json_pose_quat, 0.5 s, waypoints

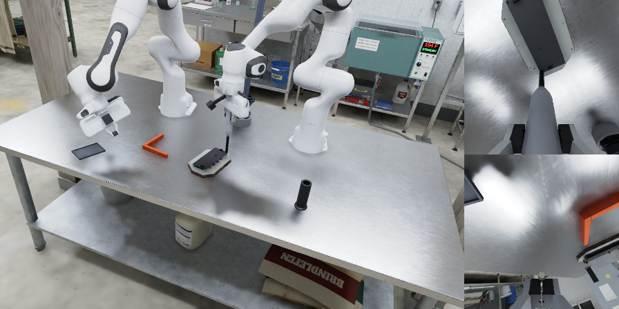R 535 -373 101, 0 56 -83, -82 47 32, 2. L 345 53 204, 1 0 -100, -57 -82 0, 32. Camera 1554 472 842, -80 -26 -54, -36 93 8
{"right": {"position": [0.535, -0.373, 0.101], "rotation": [0.135, -0.441, 0.848, 0.261], "gripper": 0.002}, "left": {"position": [0.345, 0.053, 0.204], "rotation": [0.001, -0.954, 0.300, -0.004], "gripper": 0.032}}

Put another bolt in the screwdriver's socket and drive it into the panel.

{"right": {"position": [0.523, -0.331, 0.103], "rotation": [0.068, -0.163, 0.907, 0.382], "gripper": 0.000}, "left": {"position": [0.345, 0.053, 0.202], "rotation": [0.000, -0.954, 0.300, -0.004], "gripper": 0.000}}
